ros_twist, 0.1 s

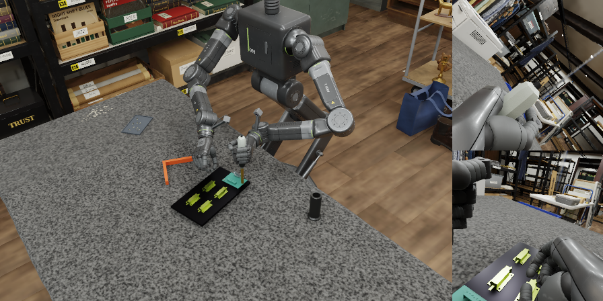R 528 241 76, 7 56 -82, 87 38 33, 1, tips 18 35 106, 18 59 108, 6 43 74, -10 40 66, -21 39 60. L 511 303 201, 95 -29 9, -28 -96 -10, 0, tips 35 -64 102, 20 -39 66, 5 -38 66, -9 -34 62, -22 -32 59. Base. Camera 1222 1295 1155, -46 -64 -61, -78 62 -5

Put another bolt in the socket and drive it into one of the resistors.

right_twist: {linear: {x: 0.000, y: 0.000, z: 0.000}, angular: {x: 0.00, y: 0.00, z: 0.00}}
right_gripper: {position: 0.001}
right_thumb: {thumb_x: 0.000, thumb_y: 0.000, thumb_z: 0.000}
right_index: {index_x: 0.000, index_y: 0.000, index_z: 0.000}
right_middle: {middle_x: 0.000, middle_y: 0.000, middle_z: 0.000}
right_ring: {ring_x: 0.000, ring_y: 0.000, ring_z: 0.000}
right_little: {little_x: 0.000, little_y: 0.000, little_z: 0.000}
left_twist: {linear: {x: 0.000, y: 0.000, z: 0.000}, angular: {x: 0.00, y: 0.00, z: 0.00}}
left_gripper: {position: 0.000}
left_thumb: {thumb_x: 0.000, thumb_y: 0.000, thumb_z: 0.000}
left_index: {index_x: 0.000, index_y: 0.000, index_z: 0.000}
left_middle: {middle_x: 0.000, middle_y: 0.000, middle_z: 0.000}
left_ring: {ring_x: 0.000, ring_y: 0.000, ring_z: 0.000}
left_little: {little_x: 0.000, little_y: 0.000, little_z: 0.000}
cmd_vel: {linear: {x: 0.000, y: 0.000}, angular: {z: 0.00}}
